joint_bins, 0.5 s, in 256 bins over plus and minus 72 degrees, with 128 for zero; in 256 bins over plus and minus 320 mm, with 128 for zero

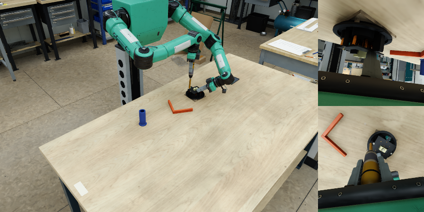R joints 77 13 -85 103 -102 96 -120, 488 44 222, 1 -1 -100, -48 87 -2, 31. L joints 55 24 -74 63 -67 96 68, 532 90 63, -68 -46 -57, 56 -83 1, 0. Torso joints 690. Base. Camera 1391 -1075 960, -59 55 -59, 68 74 0

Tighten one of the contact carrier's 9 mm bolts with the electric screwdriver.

126 125 126 125 125 126 128 48 128 128 128 128 128 128 128 0 128 128 128 128
